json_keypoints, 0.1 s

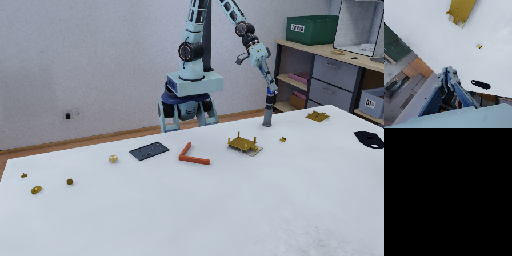R 561 161 270, 65 15 -74, -74 36 -57, 2. Base. Camera 1584 -582 663, -85 32 -43, 35 94 -1
{"arm": {"points": [482.8, 142.6, 359.1, 569.1, 157.2, 276.3, 553.1, 165.0, 263.8]}, "base": [0.0, 0.0, 0.000]}

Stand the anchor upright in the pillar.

{"arm": {"points": [486.0, 121.2, 343.2, 568.5, 136.9, 256.9, 554.0, 146.6, 247.2]}, "base": [0.0, -0.1, 0.000]}
